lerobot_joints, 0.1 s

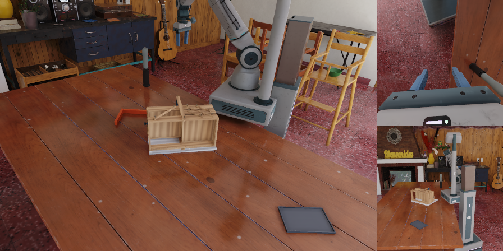R joints -26 34 -62 102 33 64 -33, 519 -155 254, 0 0 -100, 23 97 0, 62. Torso joints 505. Base. Camera -252 1337 679, 36 -77 -52, -89 -45 4
{"j1.pos": -26.2, "j2.pos": 33.9, "j3.pos": -61.7, "j4.pos": 102.2, "j5.pos": 32.8, "j6.pos": 64.3, "j7.pos": -33.1, "grip.pos": 56, "t1.pos": 505.1, "forward.pos": 0.0, "left.pos": 0.0, "turn_left.pos": 0.0}

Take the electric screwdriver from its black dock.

{"j1.pos": -28.7, "j2.pos": 36.2, "j3.pos": -60.0, "j4.pos": 97.1, "j5.pos": 33.5, "j6.pos": 67.0, "j7.pos": -28.2, "grip.pos": 56, "t1.pos": 505.0, "forward.pos": 0.0, "left.pos": 0.0, "turn_left.pos": 0.0}
